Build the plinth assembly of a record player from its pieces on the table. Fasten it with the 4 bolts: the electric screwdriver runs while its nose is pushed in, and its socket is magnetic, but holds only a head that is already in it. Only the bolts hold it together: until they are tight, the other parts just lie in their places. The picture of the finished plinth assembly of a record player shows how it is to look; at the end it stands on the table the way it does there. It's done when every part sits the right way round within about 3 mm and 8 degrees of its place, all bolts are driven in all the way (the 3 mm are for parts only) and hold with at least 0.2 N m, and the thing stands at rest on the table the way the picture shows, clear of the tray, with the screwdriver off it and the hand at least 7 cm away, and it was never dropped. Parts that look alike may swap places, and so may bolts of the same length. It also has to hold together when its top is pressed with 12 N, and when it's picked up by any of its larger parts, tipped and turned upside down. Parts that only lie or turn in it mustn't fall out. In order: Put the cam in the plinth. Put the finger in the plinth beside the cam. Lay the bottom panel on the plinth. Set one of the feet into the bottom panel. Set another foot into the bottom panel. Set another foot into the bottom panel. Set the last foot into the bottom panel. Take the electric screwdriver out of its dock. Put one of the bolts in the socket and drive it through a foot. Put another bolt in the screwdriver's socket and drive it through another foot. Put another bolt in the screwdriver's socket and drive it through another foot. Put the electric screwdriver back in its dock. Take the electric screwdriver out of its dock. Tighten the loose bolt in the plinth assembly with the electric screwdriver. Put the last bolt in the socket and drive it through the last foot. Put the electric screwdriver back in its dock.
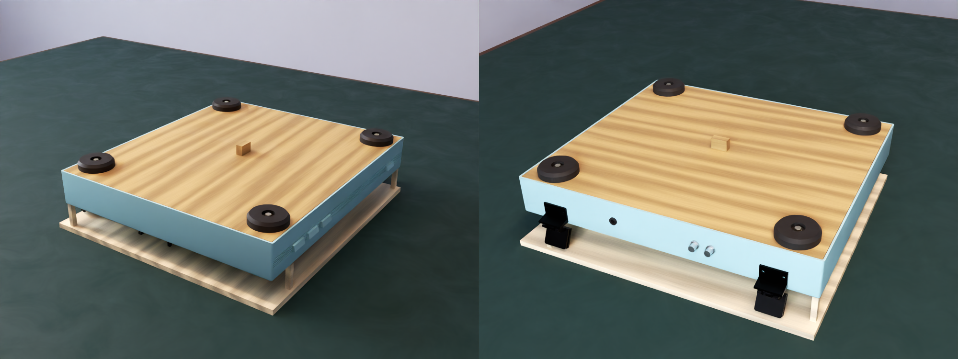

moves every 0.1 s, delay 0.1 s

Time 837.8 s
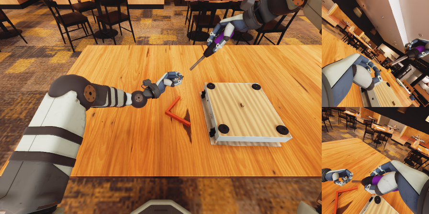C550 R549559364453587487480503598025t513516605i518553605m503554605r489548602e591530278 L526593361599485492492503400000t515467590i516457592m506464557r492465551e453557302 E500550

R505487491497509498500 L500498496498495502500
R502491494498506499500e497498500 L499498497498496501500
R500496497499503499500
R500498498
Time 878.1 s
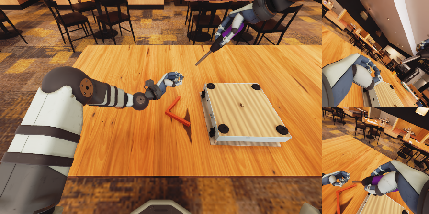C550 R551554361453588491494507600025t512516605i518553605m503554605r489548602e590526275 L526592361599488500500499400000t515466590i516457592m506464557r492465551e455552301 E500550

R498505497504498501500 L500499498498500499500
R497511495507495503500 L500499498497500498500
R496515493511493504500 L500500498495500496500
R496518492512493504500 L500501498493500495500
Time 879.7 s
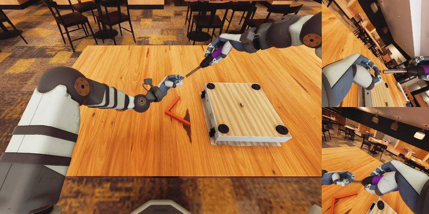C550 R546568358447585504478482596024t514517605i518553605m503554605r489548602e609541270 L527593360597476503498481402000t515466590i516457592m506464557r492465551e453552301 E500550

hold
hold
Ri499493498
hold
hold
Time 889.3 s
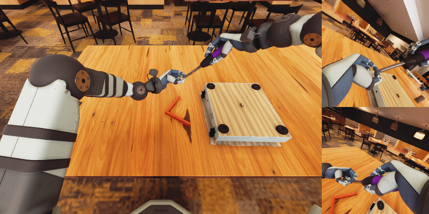C550 R546568359447585504478482596024t513516605i518552605m503554605r489548602e609541270 L529591361599508491491493401000t515466590i516457592m506464557r492465551e458543297 E500550

L499498499
L498500499500500500500
L497502499498500497500
L496503499499500498500
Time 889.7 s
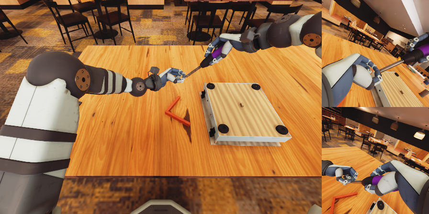C550 R546568358447585504478482596024t513516605i518552605m503554605r489548602e609541270 L528591361598514489489495401000t515466590i516457592m506464557r492465551e459541296 E500550

hold
hold
hold
hold
hold
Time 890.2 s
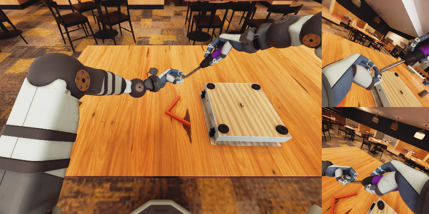C550 R546568358447585504478482596024t513516605i518552605m503554605r489548602e609541270 L528592361599513488489495401000t515467590i516457592m506464557r492465551e458542297 E500550

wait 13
Rm500490496
hold
hold
hold
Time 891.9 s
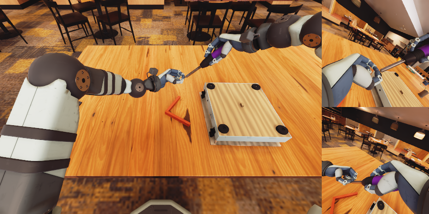C550 R546568358447585504478482596024t513516605i518553605m503554605r489548602e609541270 L528592361598513488489495401000t515467590i516457592m506464557r492465551e458542297 E500550

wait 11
Rt500521494
hold
Ri500492497
Rt500521495
hold
hold
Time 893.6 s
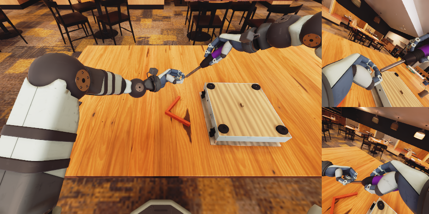C550 R546568358447585504478482596024t513517605i518552605m503554605r489548602e609541270 L528592361599513488489495401000t515467590i516457592m506464557r492465551e458542297 E500550

Ri499493498
hold
hold
hold
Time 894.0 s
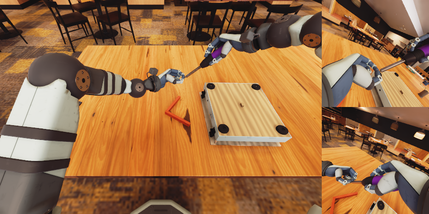C550 R546568358447585504478482596024t513517605i518553605m503554605r489548602e609541270 L528592361598513488489495401000t515467590i516457592m506464557r492465551e458542297 E500550

hold
hold
hold
Rt499521494m501489495
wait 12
Rt499521495
hold
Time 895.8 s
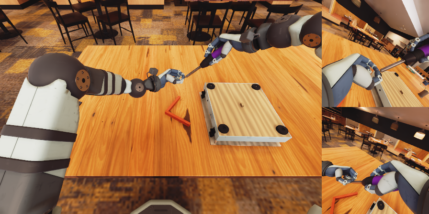C550 R546568358447585504478482596024t513517605i518553605m502554605r489548602e609541270 L528592361598513488489495401000t515467590i516457592m506464557r492465551e458542297 E500550

hold
hold
hold
hold
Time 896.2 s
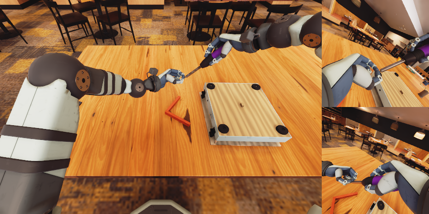C550 R546568358447584504478482596024t512516605i518552605m502554605r489548602e609541270 L528592361598513488489495401000t515467590i516457592m506464557r492465551e458542297 E500550

Rt500521494
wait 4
Rt500521495 L498500499i500502499
Lt500499500i500501500
Lt500501500i500499500
hold
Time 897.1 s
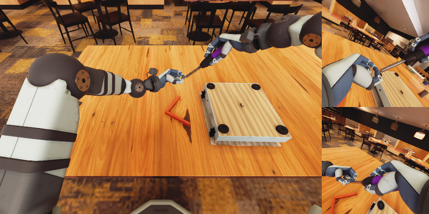C550 R546568358447584504478482596024t512517605i518552605m502554605r489548602e609541270 L528592361598513488489495401000t515467590i516457592m506464557r492465551e458542297 E500550

Lt500502500i500499500
Lt500502500i500497500m500500501r500500501
Lt500506500i499493500m500500503r500501503
Lt500504500m500500504r500501504
hold
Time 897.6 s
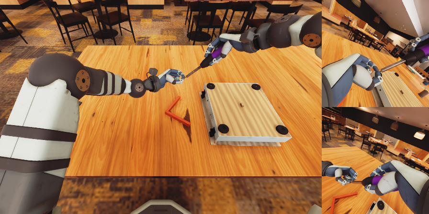C550 R546568358447585504478482596024t512516605i518552605m502554605r489548602e609541270 L528592361599513488489495401000t515469590i516454592m506464558r492465552e458542297 E500550

Lt499500500m500500502r500500502
R500497498 Lt499500500m500500502
R503493498t501521494 L495504498i500499499
R507489496501498499500 L489509497500500501500t500501500
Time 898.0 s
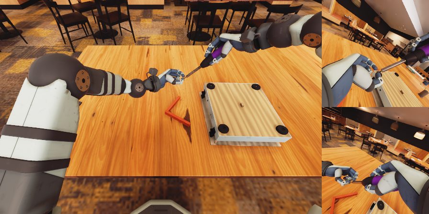C550 R546568358447585504478482596024t512516605i518552605m502554605r489548602e609541270 L528592361598513488489495401003t514472590i515449592m506464562r492466555e458542297 E500550

R508492490502495495500 L479510494501500505500
R508499483502491491500 L471506491502501509500
R507503477503488489500t500521495 L465500489503502513500
R507506475503487488500i499492497e505500492 L463496488504502516500
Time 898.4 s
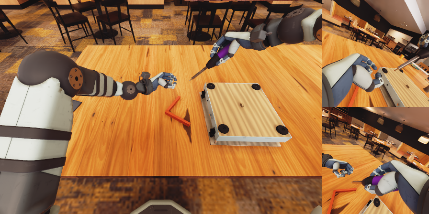C550 R550566354454589502468482593024t513517605i518552605m502554605r489548602e610539267 L518596358597522488489495401004t514473590i515448591m506464562r492466555e455541296 E500550

R507507475503487488500 L463494487504502518500
R506507475503488488500 L463494486504502518500
R505507474503487487500 L462493485504503518500
R505507474503487487500i500493498 L462493485504503518500e503480482
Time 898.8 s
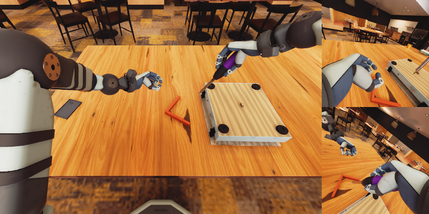C550 R554570343470595499449485584024t513517605i517552605m502554605r489548602e612539263 L502595353588547488487498401004t514473590i515448591m506464562r492466555e453530289 E500550

R505507474504487488500 L462494486504502518500
R507508475504487488500 L463495486503502518500
R507508475503487487500 L462495486503502518500
R506508474503488487500 L462495486504502517500
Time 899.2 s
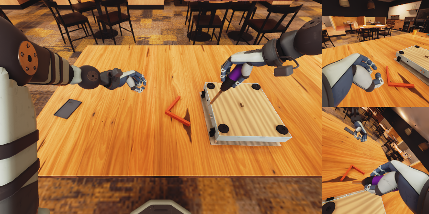C550 R557574333488599501431491572024t513517605i518552605m502554605r489548602e615538258 L486593348572569488484500401004t514473590i515448591m506464562r492466555e454521281 E500550

R505508474503488488500 L461495486504503517500
R505508474503487488500 L462494486504503518500
R505507476502488488500 L463494487503502518500
R505507478502490489500e504503496 L463494487503502518500e512493489
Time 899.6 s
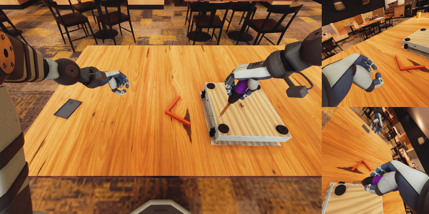C550 R561578323505600505418502558024t513517605i518552605m502554605r489548602e616537253 L470592342551585491481501402004t514473590i515448591m506464562r492466555e456515274 E500550

R503510484502493493500 L463495487504502518500
R502514490501495495500 L463495486504502518500
R501515495 L463495486504502517500
R499512497500499499500 L463496486503502517500
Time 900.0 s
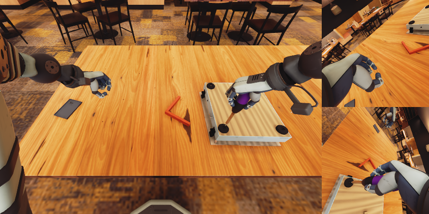C550 R563584318515599508414509550024t513517605i518552605m502554605r489548602e618540251 L453591337527596495478501402004t514473590i515448591m506464562r492466555e461512269 E500550

R499506499 L466496487503502517500
R499501499 L470496489503502515500
R499499499 L477497491502502511500
L484499493501501507500
